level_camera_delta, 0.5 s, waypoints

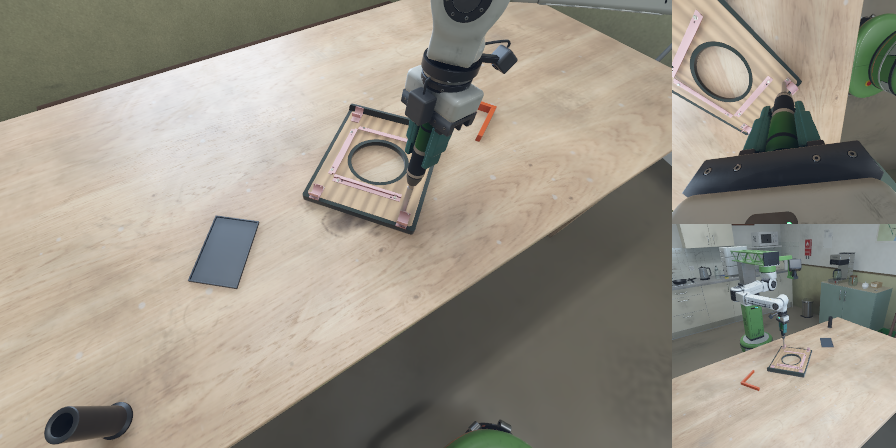R 141 357 349, 0 100 -6, 55 -5 -84, 31. Base. Head -31 59. Camera 544, 0 86 51, 100 0 0

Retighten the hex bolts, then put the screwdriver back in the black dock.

R500508500500500500469 B500500500
